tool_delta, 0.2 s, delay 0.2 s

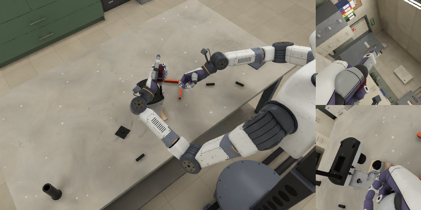R 69 968 777, -50 25 -83, -68 48 56, 0, tips 18 41 106, 19 52 107, 7 44 67, -10 41 60, -21 40 55. L 16 793 756, 95 -17 27, 30 16 -94, 0, tips 69 -94 79, 22 -39 76, 5 -35 71, -11 -31 66, -29 -43 73. Base. Camera 1165, -5 81 58, 100 6 0

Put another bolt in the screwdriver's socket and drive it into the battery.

R500501500t500500499i500498499m500500500r500500500l500500500 L496500498500501499500t495498501i500500496m500498494r500497496l500500499
